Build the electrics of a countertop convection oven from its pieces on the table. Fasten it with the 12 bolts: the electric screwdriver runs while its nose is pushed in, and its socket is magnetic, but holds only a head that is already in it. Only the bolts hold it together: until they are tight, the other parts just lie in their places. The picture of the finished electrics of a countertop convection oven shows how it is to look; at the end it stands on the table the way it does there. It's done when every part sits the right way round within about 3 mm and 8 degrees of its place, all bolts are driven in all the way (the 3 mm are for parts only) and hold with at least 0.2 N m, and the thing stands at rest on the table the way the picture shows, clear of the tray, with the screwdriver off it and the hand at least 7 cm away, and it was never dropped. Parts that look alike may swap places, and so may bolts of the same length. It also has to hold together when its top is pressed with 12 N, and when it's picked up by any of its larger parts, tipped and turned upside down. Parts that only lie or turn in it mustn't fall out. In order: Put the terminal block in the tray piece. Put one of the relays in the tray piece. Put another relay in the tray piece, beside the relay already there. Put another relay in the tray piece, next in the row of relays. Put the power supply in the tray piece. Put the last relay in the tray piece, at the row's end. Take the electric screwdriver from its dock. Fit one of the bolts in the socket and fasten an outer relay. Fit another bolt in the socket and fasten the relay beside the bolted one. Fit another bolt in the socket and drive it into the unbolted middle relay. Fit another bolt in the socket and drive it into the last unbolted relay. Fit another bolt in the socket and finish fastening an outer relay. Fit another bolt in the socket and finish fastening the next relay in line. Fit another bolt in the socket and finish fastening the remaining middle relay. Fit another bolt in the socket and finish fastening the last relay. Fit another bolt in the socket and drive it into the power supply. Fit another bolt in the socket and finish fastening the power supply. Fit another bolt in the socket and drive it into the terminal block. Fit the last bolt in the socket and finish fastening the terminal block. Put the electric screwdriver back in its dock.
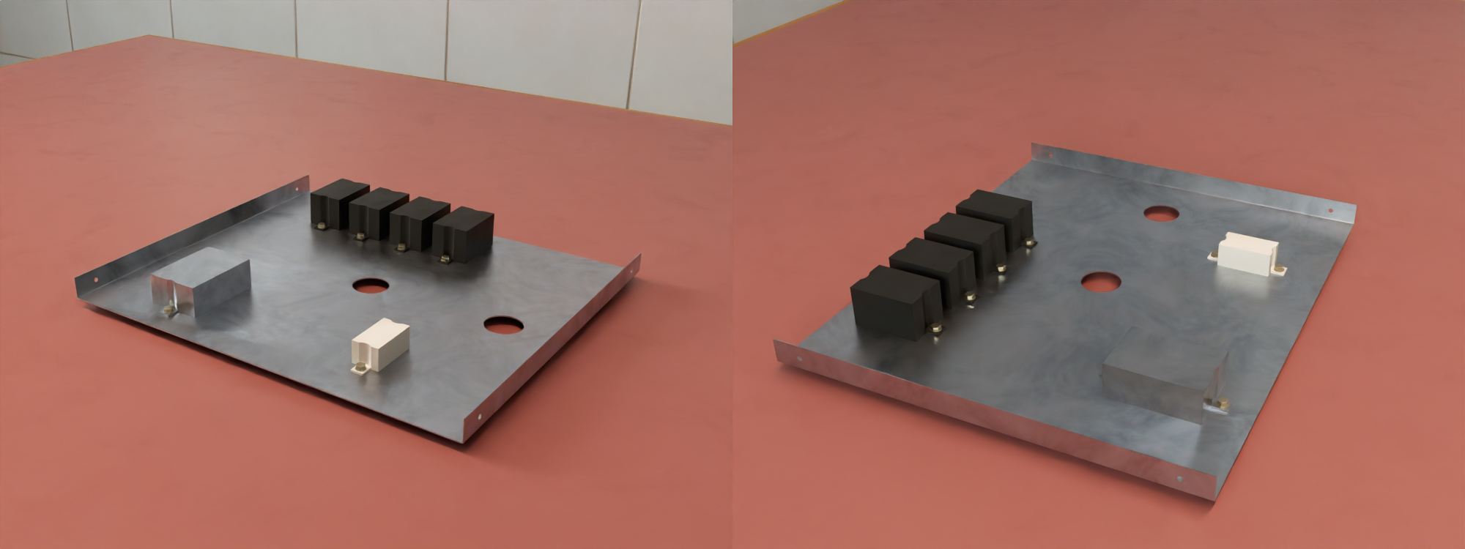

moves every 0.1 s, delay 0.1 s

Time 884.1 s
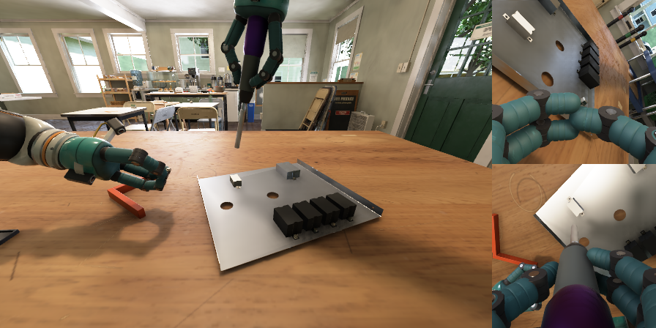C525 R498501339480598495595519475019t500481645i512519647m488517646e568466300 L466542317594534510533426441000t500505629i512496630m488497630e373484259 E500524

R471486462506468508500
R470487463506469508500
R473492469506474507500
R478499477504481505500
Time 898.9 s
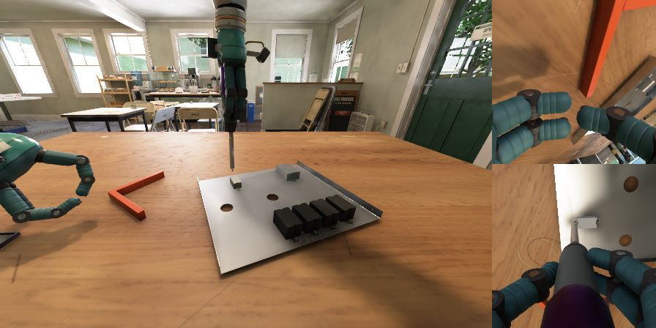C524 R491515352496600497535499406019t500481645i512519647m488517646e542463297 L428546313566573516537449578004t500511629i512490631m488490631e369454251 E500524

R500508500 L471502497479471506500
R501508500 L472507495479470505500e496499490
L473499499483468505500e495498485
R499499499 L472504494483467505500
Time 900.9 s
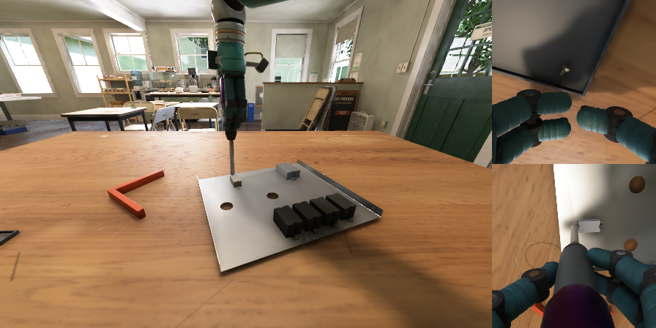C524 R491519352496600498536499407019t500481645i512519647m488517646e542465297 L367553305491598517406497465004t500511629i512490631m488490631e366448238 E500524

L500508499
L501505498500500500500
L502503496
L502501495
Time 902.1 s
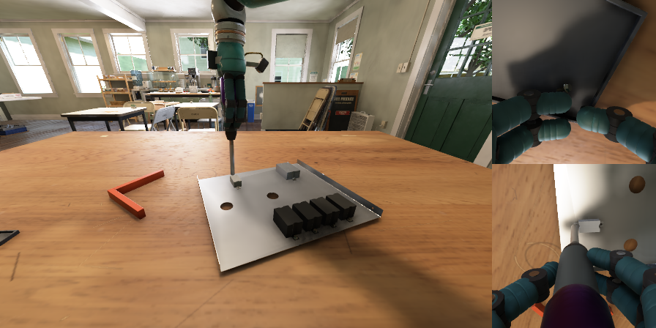C524 R491519352496600498536499407019t500481645i512519647m488517646e542465297 L369557301490598516407497465004t500511629i512490630m488490631e365449238 E500524

L501500495
L501500495
L501500496
L502500496
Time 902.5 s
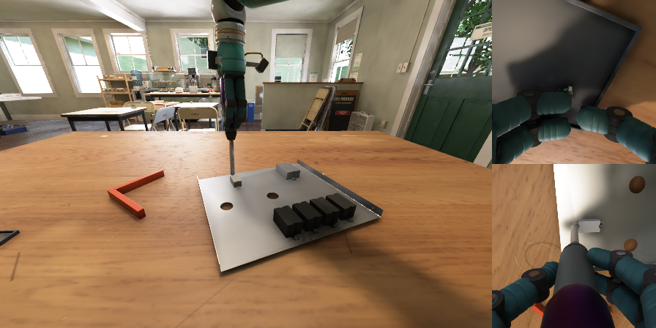C524 R491519352496600498536499407019t500481645i512519647m488517646e542465297 L369558299490598516407497464004t500511629i512490630m488490631e365449236 E500524

L502500495
L502498497
L501496499t500501500m500499500
L501491500499500499500
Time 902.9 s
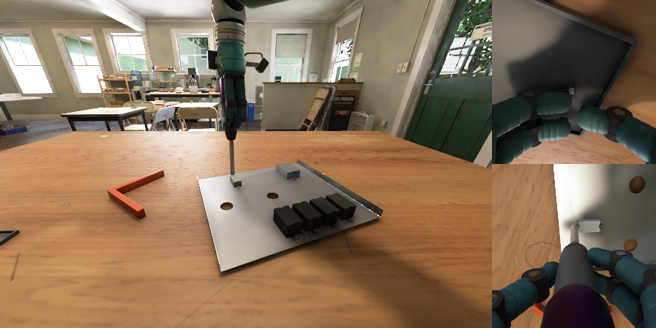C524 R491519352496600498536499407019t500481645i512519647m488517646e542465297 L370557297490598516407497464004t500511629i512490630m488490631e365449234 E500524

L501486499497500498500t500502500i500498500m500498500
L501481499493500497500m500498500
L502478499490500495500i500498500
L504480500490500494500t500502500i500498500m500498500
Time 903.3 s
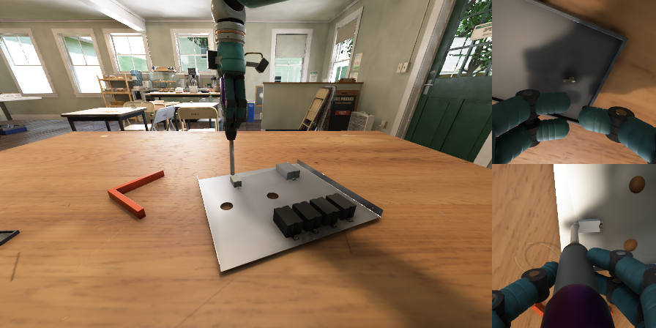C524 R491519352496600498536499407019t500481645i512519647m488517646e542465297 L371552297493599511407497465007t500513629i512489630m488489631e364448232 E500524

L503485500492500495500
L502491501495500497500
L501496500
L500499500
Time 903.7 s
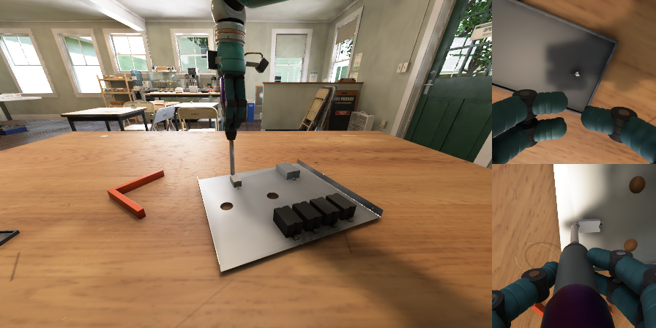C524 R491519352496600498536499407019t500481645i512519647m488517646e542465297 L372545297500600500406500465010t500514629i512487630m488487631e365447234 E500524

hold
hold
hold
hold
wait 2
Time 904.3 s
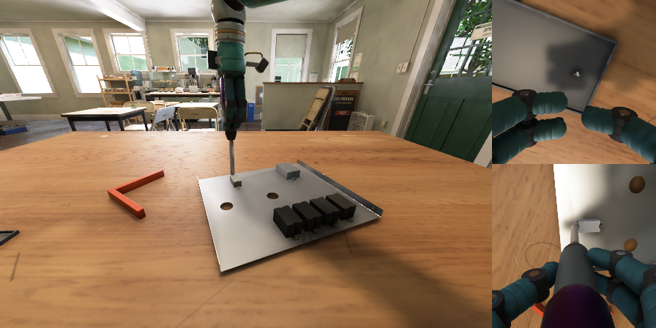C524 R491519352496600498536499407019t500481645i512519647m488517646e542465297 L372545297500600499406500465011t500514629i512487631m488487631e365447234 E500524

hold
hold
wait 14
Ri500473488
hold
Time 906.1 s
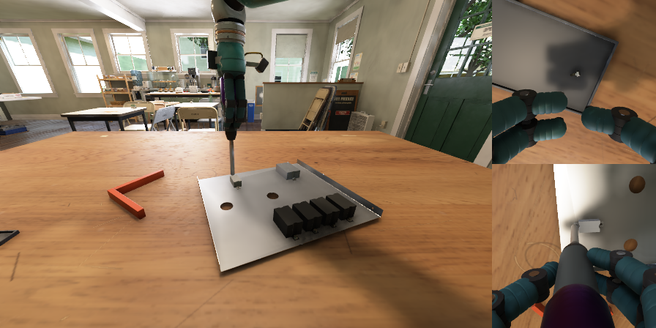C524 R491519352496600498536499407019t500481645i512519647m488517646e542465297 L372545297500600499406500465011t500514629i512487631m488487631e365447234 E500524

hold
hold
hold
hold
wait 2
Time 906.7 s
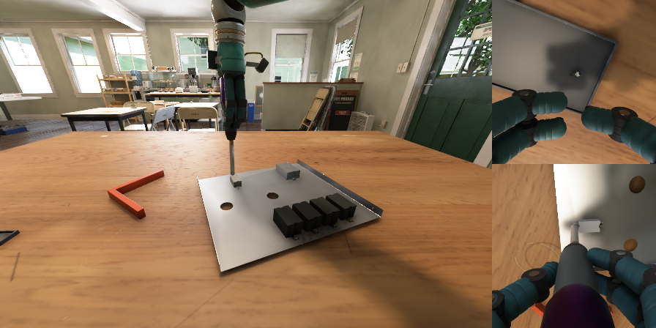C524 R491519352496600498536499407019t500481645i512519647m488517646e542465297 L372545297500600499406500465011t500514629i512487631m488487631e365447234 E500524

hold
hold
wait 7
L500500500500501500500
L500500500500503500500
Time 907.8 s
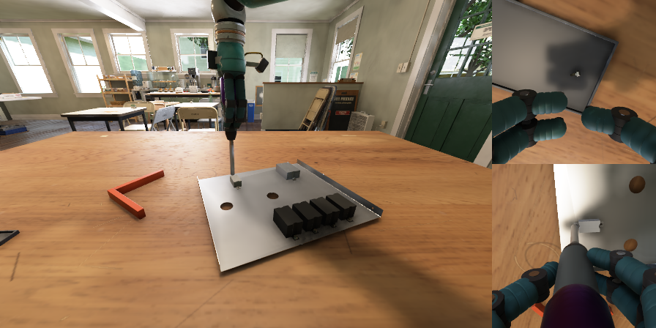C524 R491519352496600498536499407019t500481645i512519647m488517646e542465297 L372545297500600499406500465011t500514629i512487631m488487631e365447234 E500524

L501500500500507500500
L502501500500513500500
L503501499500520500500
L503501499500526500500
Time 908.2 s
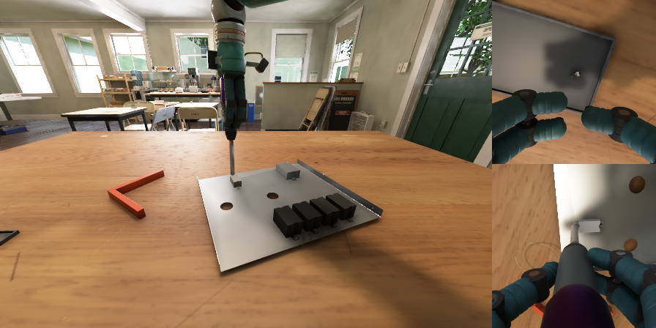C524 R491519352496600498536499407019t500481645i512519647m488517646e542465297 L372545297500600499403500476011t500514629i512487631m488487631e365447234 E500524

L503501499500529500500
L503501499500526500500
L503501498500521500500
L502501499500514500500
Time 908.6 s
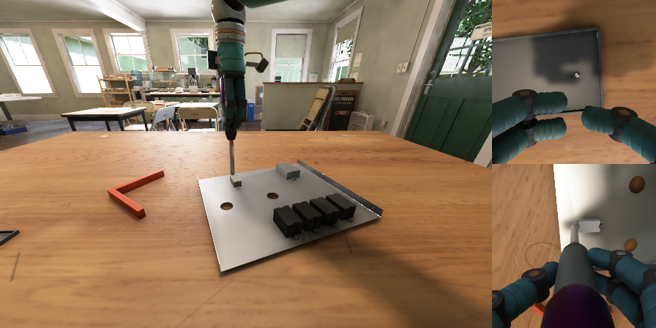C524 R491519352496600498536499407019t500481645i512519647m488517646e542465297 L374545297500600499401500515011t500514629i512487631m488487631e365447234 E500524

L501501500500508500500
L501500500500504500500
hold
hold
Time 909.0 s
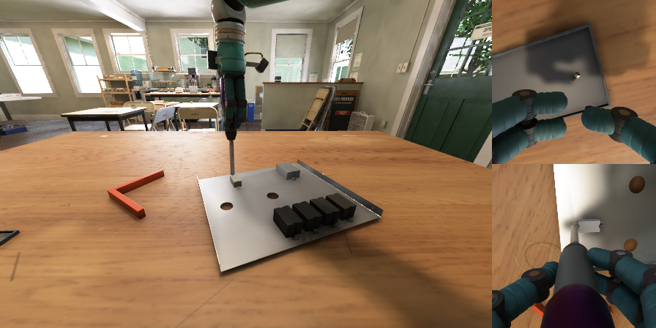C524 R491519352496600498536499407019t500481645i512519647m488517646e542465297 L374546296500600499405500530011t500514629i512487631m488487631e365447234 E500524

hold
hold
hold
hold
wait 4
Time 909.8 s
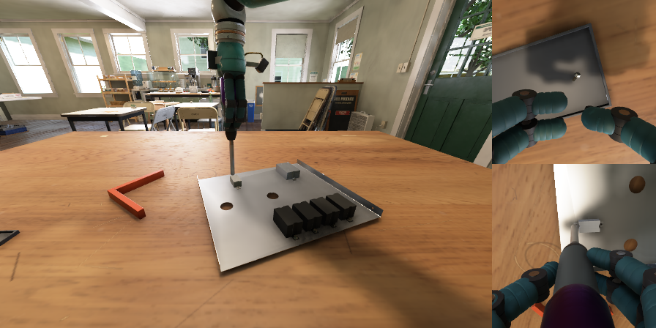C524 R491519352496600498536499407019t500481645i512519647m488517646e542465297 L375546296500600499404500530011t500514629i512487631m488487631e365447234 E500524

hold
hold
hold
hold
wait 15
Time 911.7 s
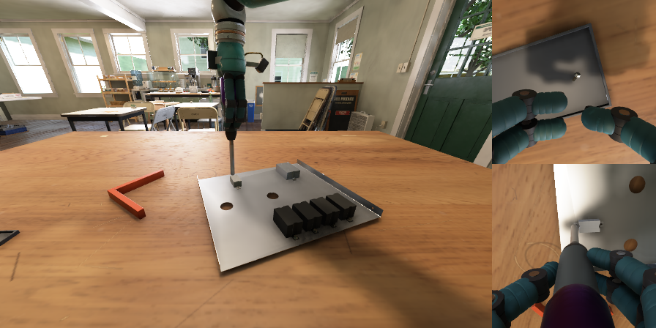C524 R491519352496600498536499407019t500481645i512519647m488517646e542465297 L375546296500600499404500530011t500514629i512487631m488487631e365447234 E500524

hold
hold
hold
hold
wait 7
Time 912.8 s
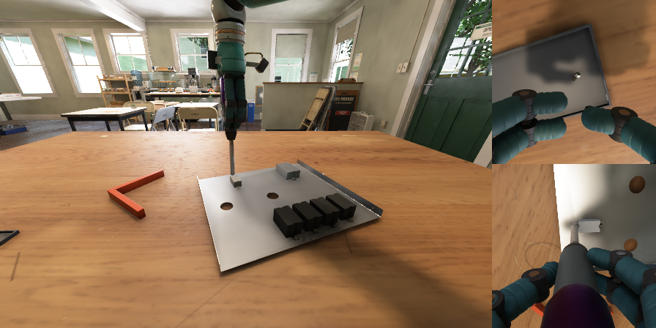C524 R491519352496600498536499407019t500481645i512519647m488517646e542465297 L375546296500600499404500530011t500514629i512487631m488487631e365447234 E500524

hold
hold
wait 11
R501499499 L500502499
R502499496 L500504498500501500500
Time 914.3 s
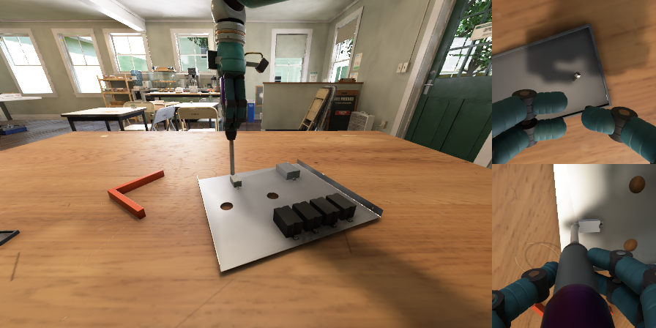C524 R491519352496600498536499407019t500481645i512519647m488517646e542465297 L375546296500600499404500530011t500514629i512487631m488487631e365447234 E500524

R502499495 L500509498500502500500t500499500i500501500m500501500
R502500496 L499514497500502500500
L498518496500503500500
R500501499 L499518496500503500500
